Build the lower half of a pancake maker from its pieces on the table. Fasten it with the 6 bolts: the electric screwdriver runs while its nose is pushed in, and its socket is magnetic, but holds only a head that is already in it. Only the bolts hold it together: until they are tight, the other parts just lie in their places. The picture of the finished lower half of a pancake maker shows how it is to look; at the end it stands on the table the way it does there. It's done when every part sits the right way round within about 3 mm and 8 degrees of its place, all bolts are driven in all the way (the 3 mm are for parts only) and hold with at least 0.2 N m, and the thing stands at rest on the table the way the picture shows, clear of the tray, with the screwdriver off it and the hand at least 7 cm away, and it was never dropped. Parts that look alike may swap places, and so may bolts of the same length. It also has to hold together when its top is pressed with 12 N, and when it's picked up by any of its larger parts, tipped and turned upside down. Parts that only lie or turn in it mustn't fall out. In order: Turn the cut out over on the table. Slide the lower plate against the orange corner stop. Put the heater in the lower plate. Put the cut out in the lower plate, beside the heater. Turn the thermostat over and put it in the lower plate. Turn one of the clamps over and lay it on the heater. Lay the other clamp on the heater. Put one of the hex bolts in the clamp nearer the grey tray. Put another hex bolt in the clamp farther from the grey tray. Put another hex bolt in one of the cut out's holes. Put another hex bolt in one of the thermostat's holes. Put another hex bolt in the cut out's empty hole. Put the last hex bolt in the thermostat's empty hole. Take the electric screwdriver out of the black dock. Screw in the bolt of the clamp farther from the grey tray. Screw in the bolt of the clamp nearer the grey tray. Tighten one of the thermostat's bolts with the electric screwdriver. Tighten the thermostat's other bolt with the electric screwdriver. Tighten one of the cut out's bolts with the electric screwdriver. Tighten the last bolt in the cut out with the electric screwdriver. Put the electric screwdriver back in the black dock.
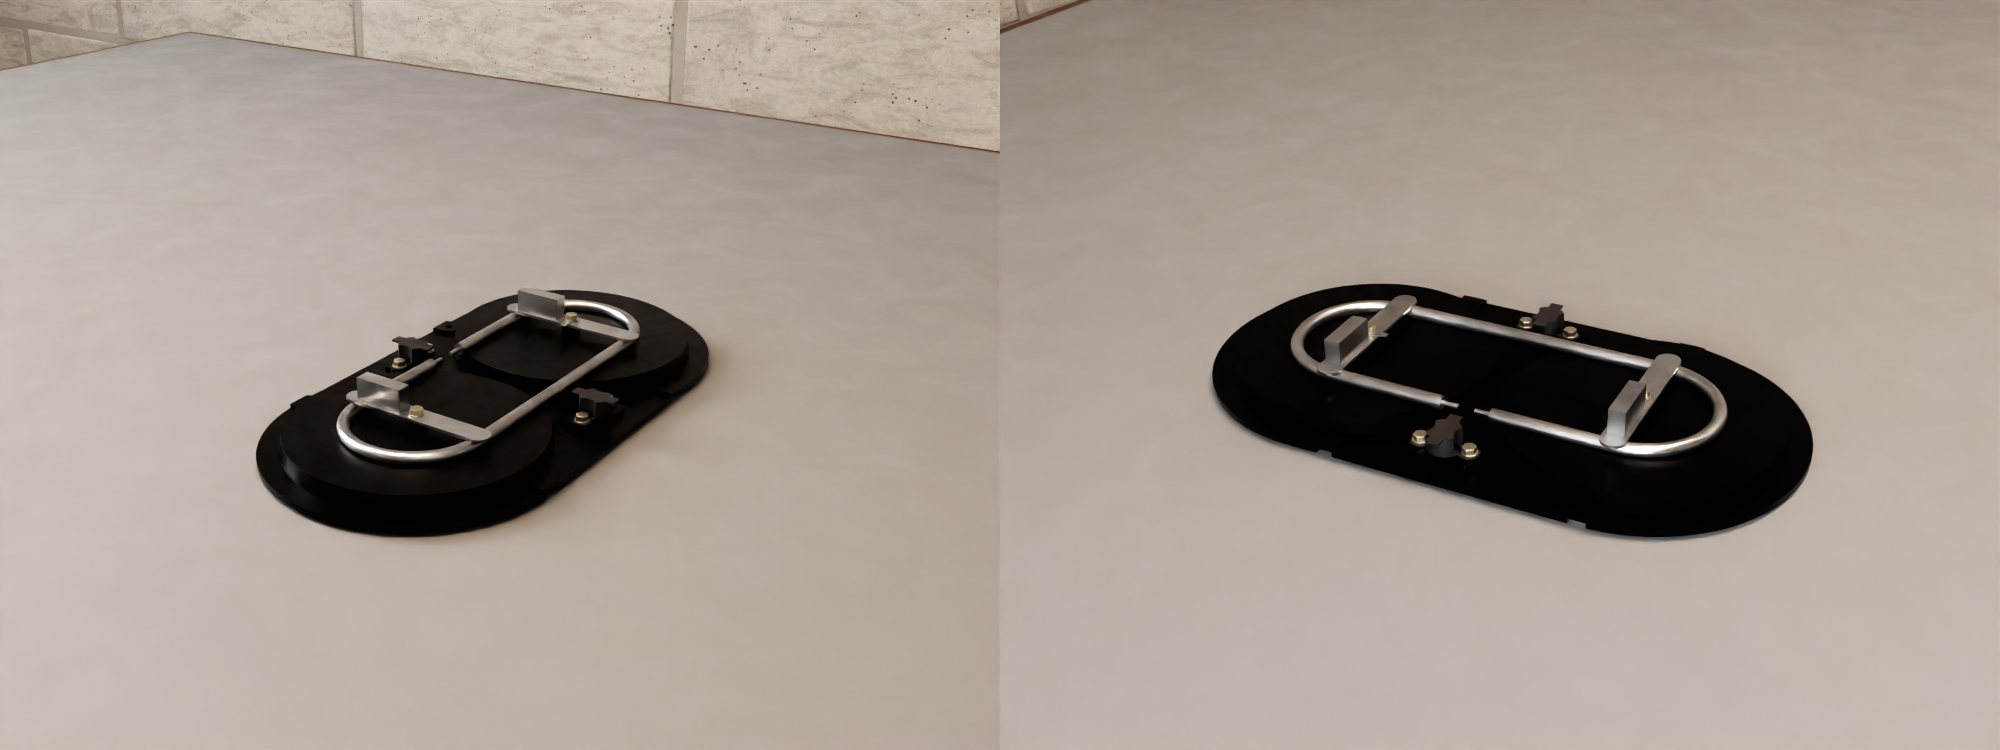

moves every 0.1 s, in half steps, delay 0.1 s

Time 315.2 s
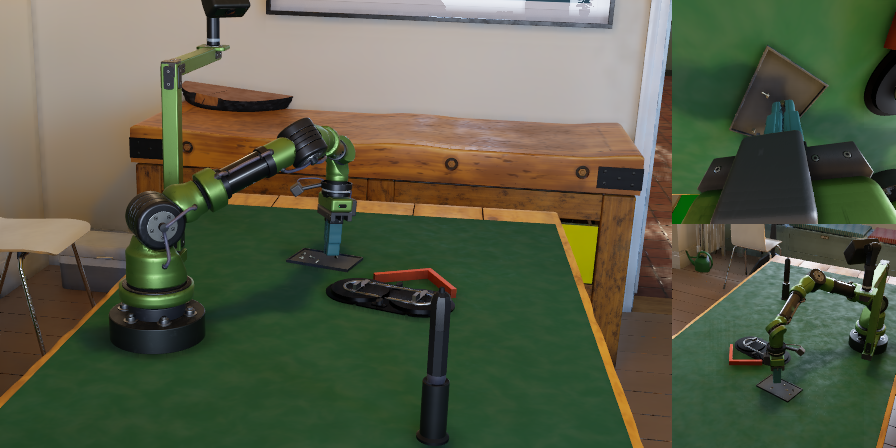C517 R502667749497600492526493404006e486589681

R524504471508576483500
R521506475507562486500
R517508481506546490500
R510508489504528494500
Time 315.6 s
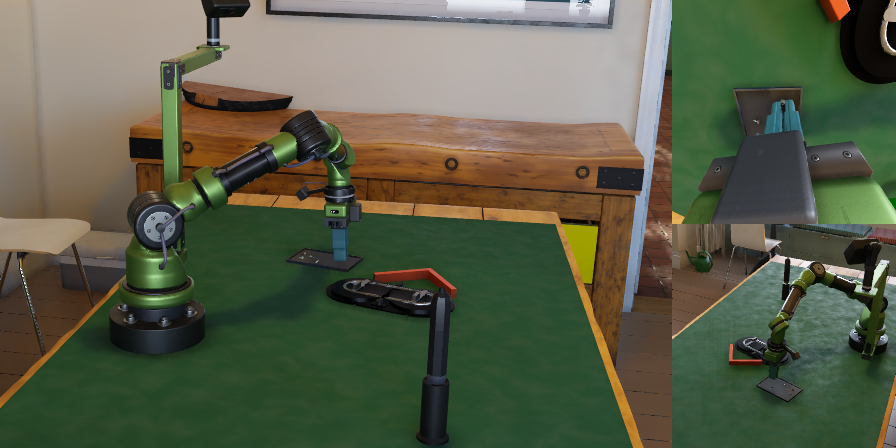C517 R507668743506600496473497404006e488585674

R506508495
hold
R500502500500500500500
hold
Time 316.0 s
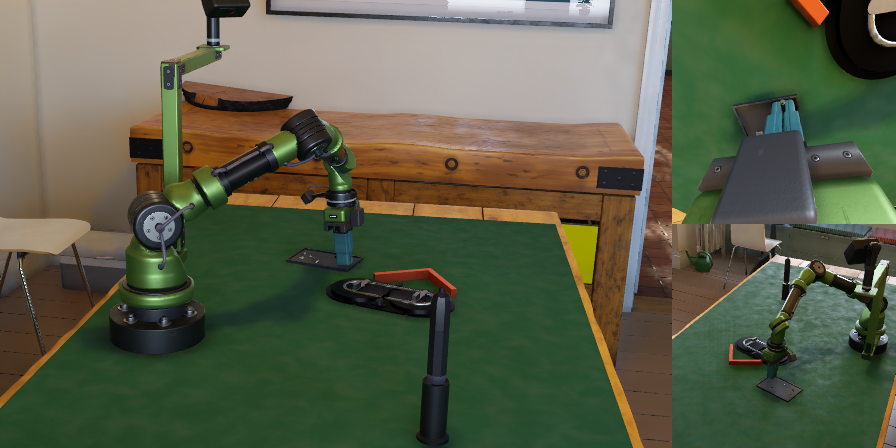C517 R509669742508600497461500408006e488584673

hold
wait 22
R500504500
R500506500
R500506500
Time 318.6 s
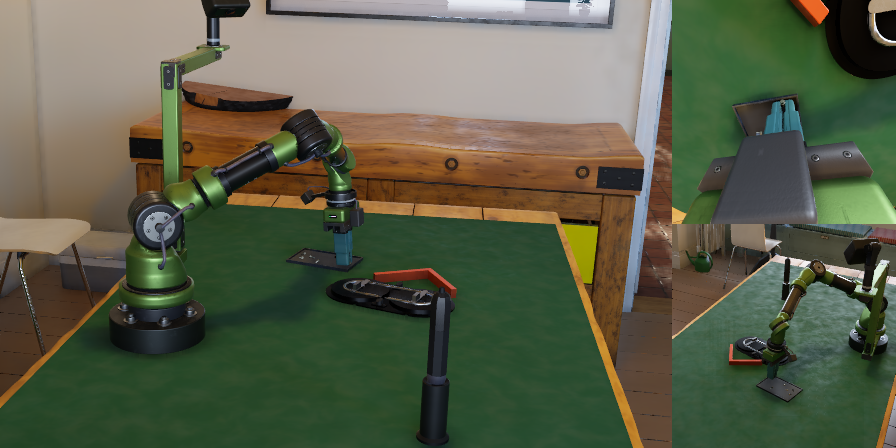C517 R509669742508600497461500408006e488585673

R500502500500500500514
R500500500500500500506
hold
hold
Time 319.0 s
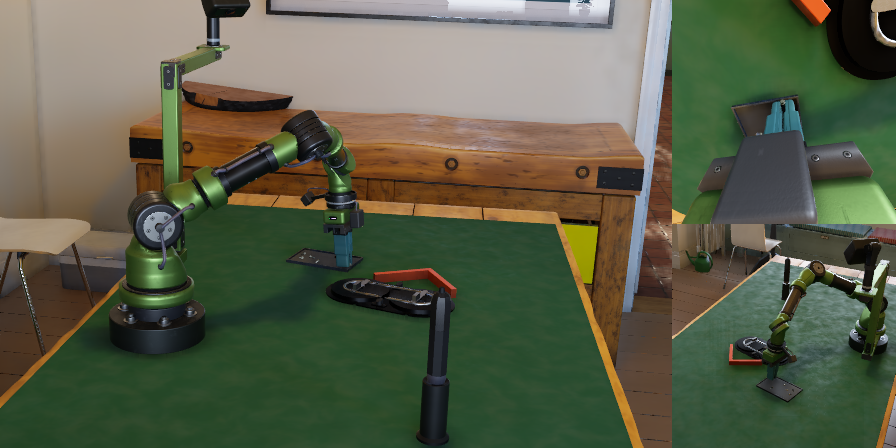C517 R509670742508600497461500408006e488585673

hold
hold
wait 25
R500500500503500507500
R502500499508500516500
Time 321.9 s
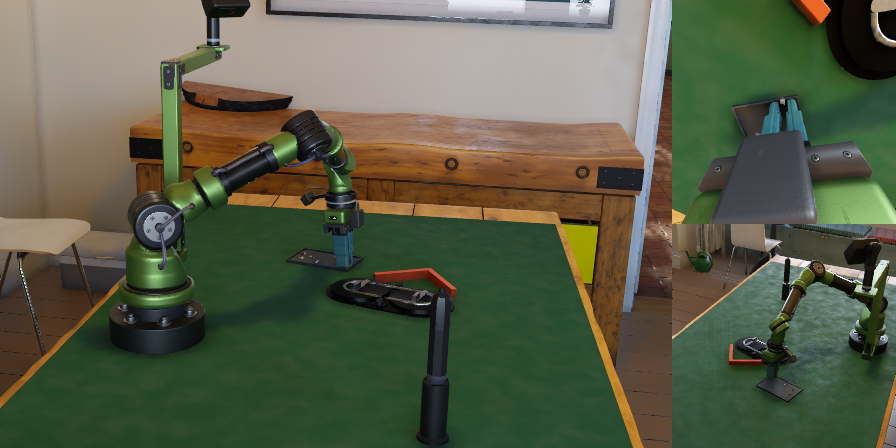C517 R509670742508600497461500408012e488585673

R502498499510500526500
R500496500514500533500e527538472
R500496500516500539500
R500496500518500542500
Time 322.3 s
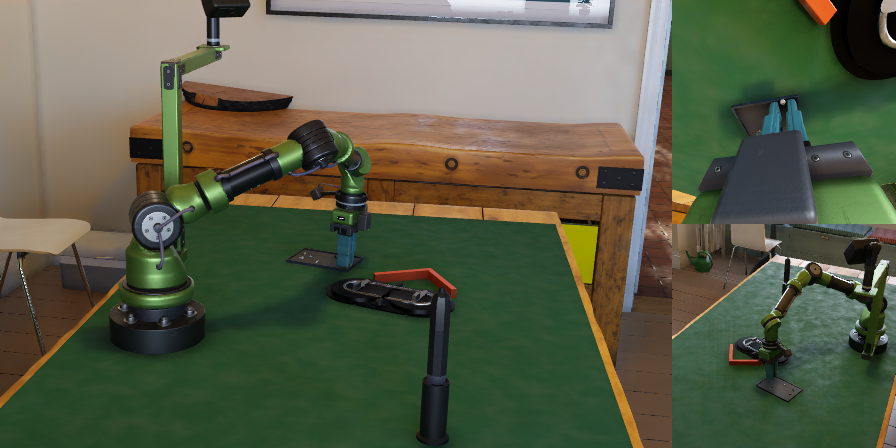C517 R509670742490599504461500408012e492590669

R500496500519500544500
R502496499520500546500
R502496499520498546500
R502496499520498543500
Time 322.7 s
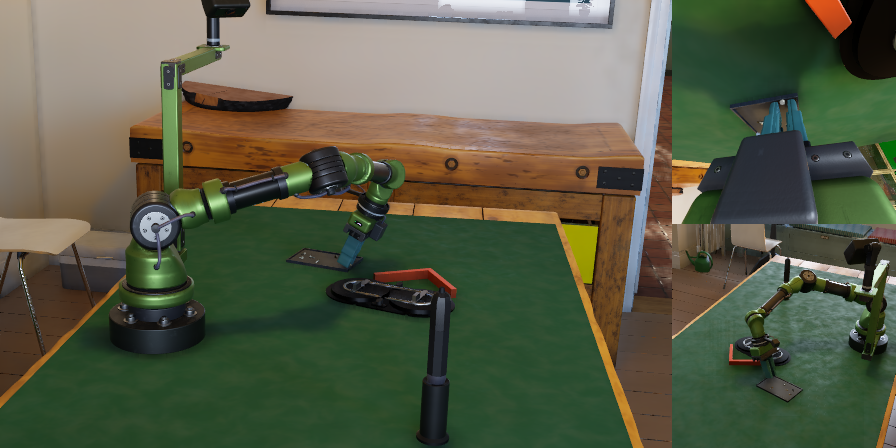C517 R509669742459590516461499408012e497600665

R500496500520500542500
R501496497516500539500
R502498499514498535500
R502498499512500530500
